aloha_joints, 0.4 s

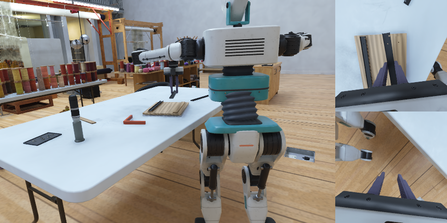R joints 94 41 -101 116 -91 80 -19, 394 -147 106, 0 1 -100, 100 6 0, 46. L joints 77 63 -77 105 -95 93 35, 441 327 124, 0 0 -100, -10 -99 0, 24. Torso joints 337. Base. Camera -1108 286 409, 96 6 -26, 5 -100 -5
[1.338, 1.105, -1.337, 1.839, -1.663, 1.621, 0.618, 0.19, 1.635, 0.716, -1.767, 2.024, -1.591, 1.397, -0.332, 0.36, 0.337, 0.000, 0.000, 0.000]

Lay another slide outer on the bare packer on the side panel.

[1.320, 1.070, -1.369, 1.835, -1.684, 1.584, 0.546, 0.10, 1.628, 0.716, -1.771, 2.023, -1.600, 1.391, -0.331, 0.36, 0.340, 0.000, 0.000, 0.000]
